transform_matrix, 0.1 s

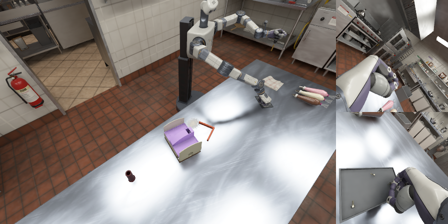R 732 -264 -1, 0 0 -100, 98 -18 0, 0, tips 18 38 107, 19 52 108, 6 44 74, -10 40 66, -21 39 60. L 717 266 379, 84 -54 2, -54 -84 -6, 0, tips 17 -32 122, 21 -40 122, 5 -34 118, -10 -39 75, -22 -37 73. Base. Camera 531 -1477 1075, -36 56 -75, 88 47 -7
right matrix: 0.184 0.983 0.002 0.732 0.983 -0.184 0.002 -0.264 0.002 0.001 -1.000 -0.001; gripper: 0.000; thumb: 0.018 0.038 0.107; index: 0.019 0.052 0.108; middle: 0.006 0.044 0.074; ring: -0.010 0.040 0.066; little: -0.021 0.039 0.060
left matrix: -0.047 -0.540 0.840 0.717 -0.036 -0.840 -0.541 0.266 0.998 -0.055 0.020 0.379; gripper: 0.000; thumb: 0.017 -0.032 0.122; index: 0.021 -0.040 0.122; middle: 0.005 -0.034 0.118; ring: -0.010 -0.039 0.075; little: -0.022 -0.037 0.073
base: 0.000 0.000 0.000

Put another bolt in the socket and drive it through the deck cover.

right matrix: 0.183 0.983 0.002 0.731 0.983 -0.183 0.001 -0.264 0.002 0.002 -1.000 -0.001; thumb: 0.018 0.041 0.107; index: 0.020 0.051 0.108; little: -0.021 0.039 0.059
left matrix: -0.042 -0.540 0.841 0.717 -0.039 -0.840 -0.542 0.266 0.998 -0.056 0.014 0.380; thumb: 0.023 -0.051 0.115; index: 0.016 -0.027 0.113; middle: 0.005 -0.033 0.117; ring: -0.010 -0.040 0.066; little: -0.022 -0.039 0.060
